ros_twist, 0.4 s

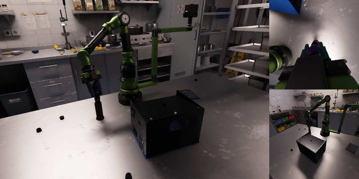R 121 -247 161, 39 11 -92, 26 -96 0, 35. Camera 886 -369 524, -83 38 -42, 43 90 -3

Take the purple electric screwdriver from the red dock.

twist: {linear: {x: 0.002, y: 0.001, z: 0.125}, angular: {x: 0.00, y: 0.00, z: 0.00}}
gripper: {position: 0.025}
